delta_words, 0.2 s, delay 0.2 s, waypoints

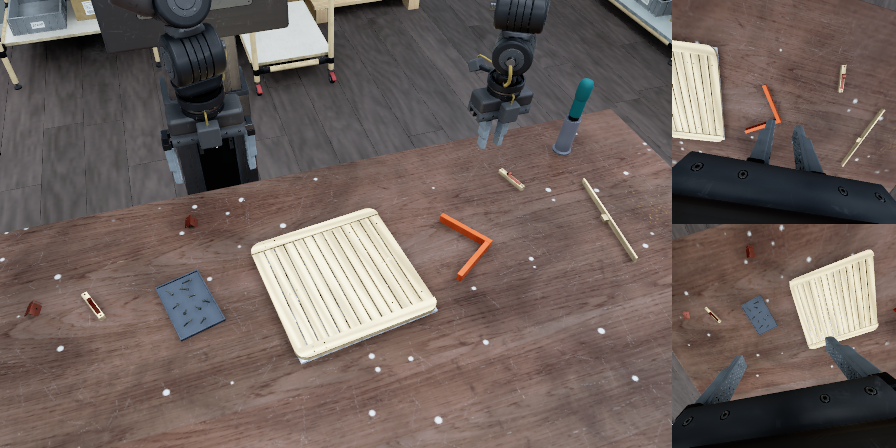R -193 644 708, 0 100 0, 95 0 30, 110. L 325 769 933, -1 100 -1, 95 1 30, 26. Base. Camera 1007, 1 74 67, 100 -1 0

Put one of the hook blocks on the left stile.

R right 0 L right 52 down 40 away 63 tipnear 5 ccw 3 tipright 4
